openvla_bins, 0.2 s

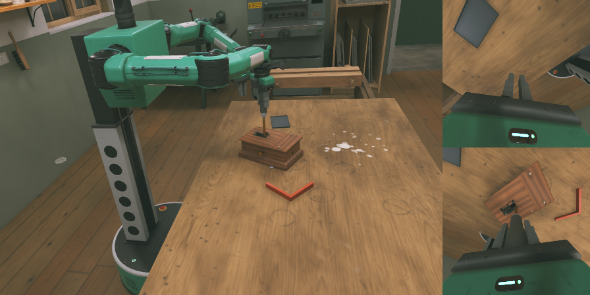R 178 -189 1439, 10 87 48, 47 38 -79, 35. L 115 -286 1799, 10 87 48, -88 30 -37, 12. Base. Camera 801, -10 -87 -48

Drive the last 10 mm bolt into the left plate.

128 128 128 128 128 128 59 128 128 128 128 128 128 27 128 128 128
